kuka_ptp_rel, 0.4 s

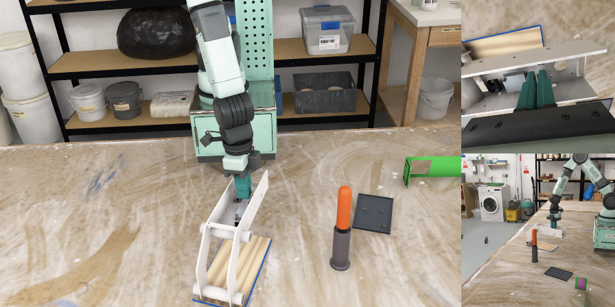R joints 6 34 17 124 -17 23 -48, 393 36 922, 1 5 -100, -95 30 0, 6. Camera 1247 88 1579, -84 -8 -54, -4 100 -8

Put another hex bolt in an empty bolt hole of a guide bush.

PTP_REL {A1 -0.76, A2 1.03, A3 -0.65, A4 -0.04, A5 -0.49, A6 -1.04, A7 0.62}
GRIP(0.2)
